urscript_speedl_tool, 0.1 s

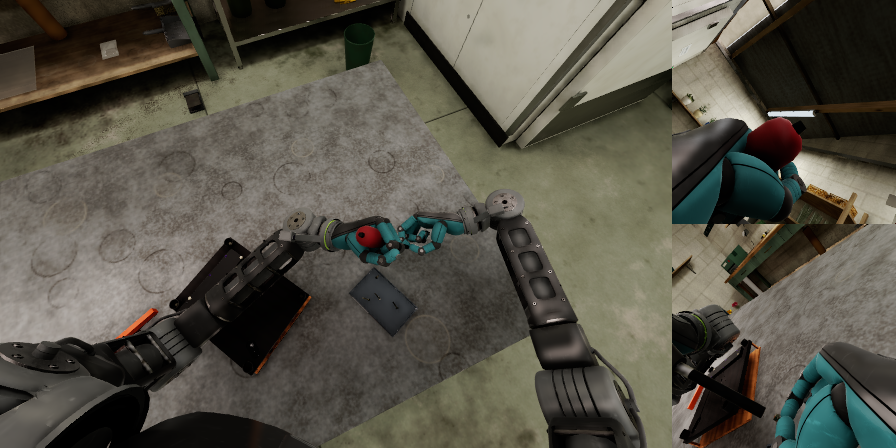R 161 620 175, -63 28 -73, -68 26 68, 0, tips 18 41 105, 19 54 107, 6 45 63, -10 44 56. L 99 444 95, 53 -20 -83, -65 52 -55, 0, tips 35 -64 103, 20 -39 67, 5 -38 67, -10 -35 61. Base. Camera 736, 0 93 36, 100 0 0

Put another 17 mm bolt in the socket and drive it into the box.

speedl(in_tool([0.008, -0.008, -0.002, 0.39, -0.02, 0.05]), a=5) # right
rq_move(255) # right
set_thumb([0.000, 0.000, 0.000]) # right
set_index([0.000, 0.000, 0.000]) # right
set_middle([0.000, 0.000, 0.000]) # right
set_ring([0.000, 0.000, 0.000]) # right
speedl(in_tool([0.000, 0.000, 0.000, 0.00, 0.00, 0.00]), a=5) # left
rq_move(255) # left
set_thumb([0.000, 0.000, 0.000]) # left
set_index([0.000, 0.000, 0.000]) # left
set_middle([0.000, 0.000, 0.000]) # left
set_ring([0.000, 0.000, 0.000]) # left
set_base([0.000, 0.000, 0.00])
